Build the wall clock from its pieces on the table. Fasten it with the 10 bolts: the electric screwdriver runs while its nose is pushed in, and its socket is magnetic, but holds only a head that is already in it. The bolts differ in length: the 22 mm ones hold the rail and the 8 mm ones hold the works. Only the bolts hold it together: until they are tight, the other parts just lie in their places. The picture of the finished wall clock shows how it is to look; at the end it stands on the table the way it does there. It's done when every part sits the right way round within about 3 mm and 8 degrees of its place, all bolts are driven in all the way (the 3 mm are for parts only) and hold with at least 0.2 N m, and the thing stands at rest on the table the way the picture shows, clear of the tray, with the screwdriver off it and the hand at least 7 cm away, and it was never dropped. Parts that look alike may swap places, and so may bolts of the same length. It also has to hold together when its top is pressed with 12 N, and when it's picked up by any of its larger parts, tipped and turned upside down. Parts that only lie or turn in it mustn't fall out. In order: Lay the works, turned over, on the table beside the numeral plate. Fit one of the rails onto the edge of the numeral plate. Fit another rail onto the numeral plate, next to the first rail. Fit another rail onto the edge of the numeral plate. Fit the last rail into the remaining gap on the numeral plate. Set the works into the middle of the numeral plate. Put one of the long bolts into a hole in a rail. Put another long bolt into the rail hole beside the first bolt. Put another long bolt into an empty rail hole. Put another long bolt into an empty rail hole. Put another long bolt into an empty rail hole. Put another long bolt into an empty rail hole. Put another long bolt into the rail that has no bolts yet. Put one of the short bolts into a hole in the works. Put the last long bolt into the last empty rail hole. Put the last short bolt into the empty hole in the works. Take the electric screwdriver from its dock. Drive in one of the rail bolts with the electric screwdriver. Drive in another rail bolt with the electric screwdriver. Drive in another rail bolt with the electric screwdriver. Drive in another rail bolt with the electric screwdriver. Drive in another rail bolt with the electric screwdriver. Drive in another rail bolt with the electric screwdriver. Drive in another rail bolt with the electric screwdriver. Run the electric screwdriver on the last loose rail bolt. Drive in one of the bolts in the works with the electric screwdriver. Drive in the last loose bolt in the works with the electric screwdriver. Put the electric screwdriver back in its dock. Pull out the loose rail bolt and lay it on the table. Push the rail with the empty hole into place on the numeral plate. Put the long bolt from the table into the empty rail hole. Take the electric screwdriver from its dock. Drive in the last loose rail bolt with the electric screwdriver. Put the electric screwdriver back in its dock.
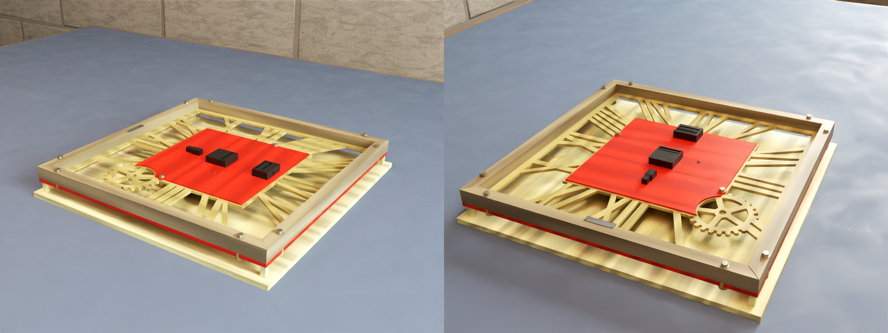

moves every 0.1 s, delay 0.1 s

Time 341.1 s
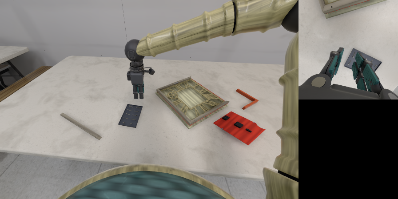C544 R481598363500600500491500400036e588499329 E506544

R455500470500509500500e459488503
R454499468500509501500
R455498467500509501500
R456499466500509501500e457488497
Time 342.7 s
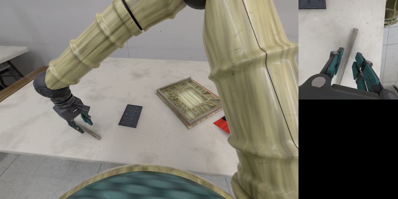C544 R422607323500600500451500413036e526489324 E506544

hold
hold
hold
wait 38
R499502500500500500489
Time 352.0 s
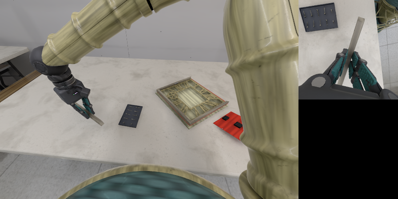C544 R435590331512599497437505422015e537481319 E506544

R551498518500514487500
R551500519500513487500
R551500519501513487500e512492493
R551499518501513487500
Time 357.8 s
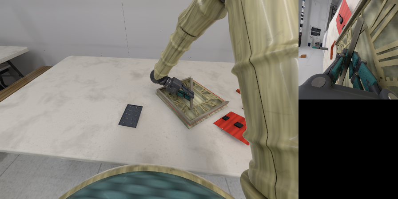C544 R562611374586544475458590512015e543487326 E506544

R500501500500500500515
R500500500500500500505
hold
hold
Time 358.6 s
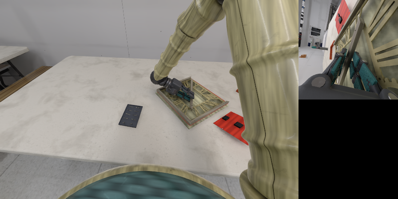C544 R562611374586544475458590512020e542488326 E506544

R499501500
hold
hold
hold
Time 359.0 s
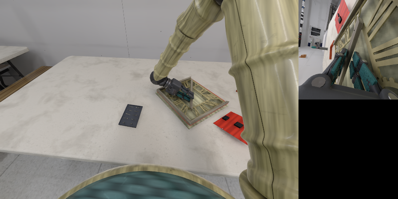C544 R561612374586544475458590512020e542488326 E506544

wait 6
R500500500500500500503
R496498501
R491495502500500500510e498499499
R486491503501500502500
R484488503502500506500
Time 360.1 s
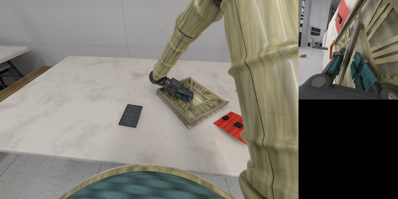C544 R559611374586544475457590512030e542487325 E506544

R488487501503500512500
R495488499504500516500e538479483
R501490498505500518500
R502490498505500519500
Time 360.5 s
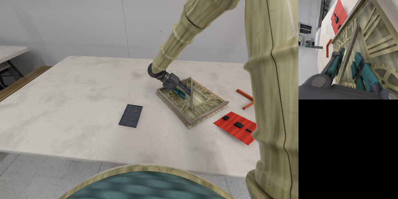C544 R555605375576561478442580517030e554479318 E506544

R500490497505500519500e551483479
R500490497505500519500
R501492497505500519500
R503494496505501519500
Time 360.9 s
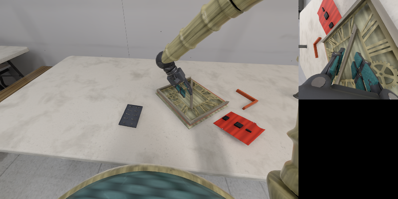C544 R555602374557581484422559522030e575473309 E506544

R505495495505501519500e557499478
R507497495505500519500
R509498495505500519500
R509498495505500519500e560510476
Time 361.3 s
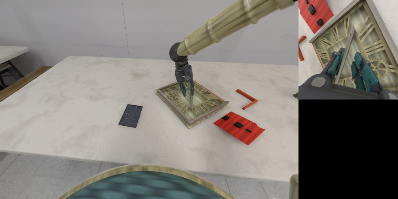C544 R557600372532594491409533526030e599473298 E506544

R509499494505500518500
R510500495505500518500
R507505496503500514500e546520482
R505511497502500509500
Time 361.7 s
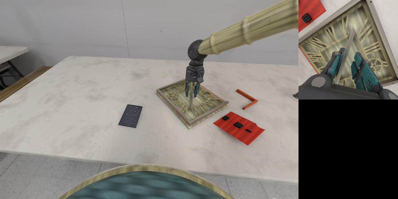C544 R561600370506600499404506528030e622480289 E506544

R502510499501500505500
R500503500
hold
hold
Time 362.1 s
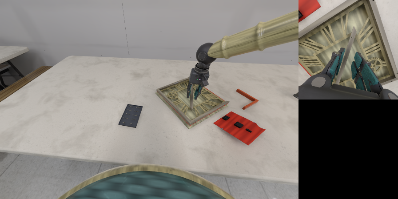C544 R562602369500600500404500528030e625482288 E506544

hold
hold
hold
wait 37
R500501499500500500492
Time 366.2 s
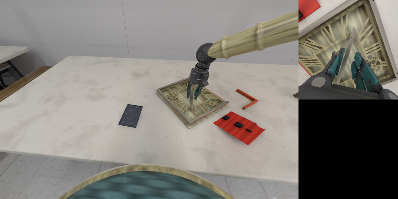C544 R562603369500600500404500528030e625482288 E506544

R502504499500501500500
R504507499
R503510499
R501512500
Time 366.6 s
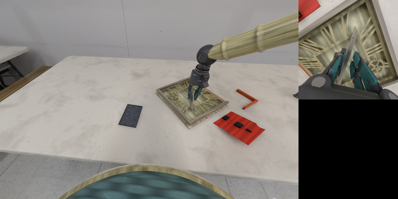C544 R563606369500600500404500529022e626483288 E506544

R500511500
R499509500
hold
R500501500
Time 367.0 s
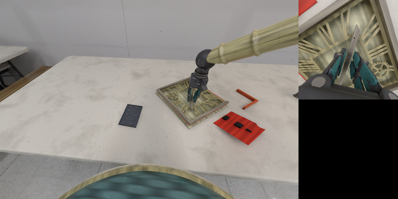C544 R563609369500600500404500529022e625484291 E506544

R500500500500500500478
hold
hold
hold
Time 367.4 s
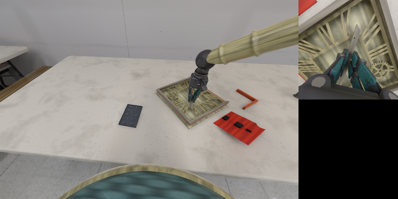C544 R563609369500600500404500529012e625484291 E506544

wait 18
R500497500
R500489500e504499495
R501479500
R507469501500496500500
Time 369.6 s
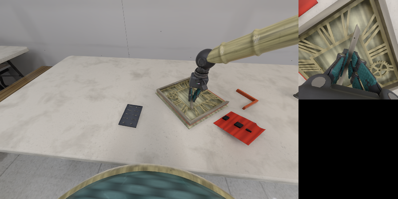C544 R564606369500600500404500529012e626483288 E506544

R514466503500492500500e516500481
R524477507500487500500
R532491510499484500500
R535498513500482499500e525521493
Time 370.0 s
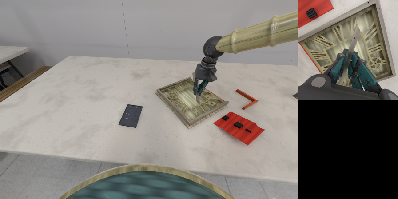C544 R571595371499600500401499514012e635486281 E506544

R535499513500482499500
R535500512500482500500
R534501513501482500500
R534502512501482499500e519519496
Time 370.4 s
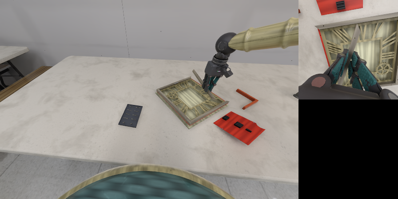C544 R587595376499600500401499487012e644495278 E506544

R533501512501482499500
R534501511500482499500
R532501511500483500500
R524506508500488500500
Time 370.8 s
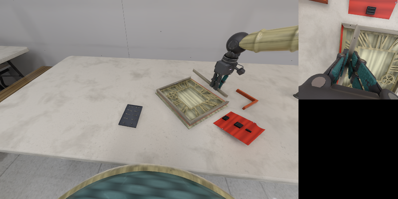C544 R602596381499600500408499461012e651502277 E506544

R514510504501493499500e508511500
R506510501501497499500
R501510499
R499514499
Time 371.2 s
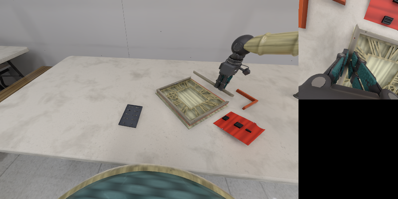C544 R608600382499600500412500452012e654506277 E506544

R498519500
R497519500
R497516499
R498508499
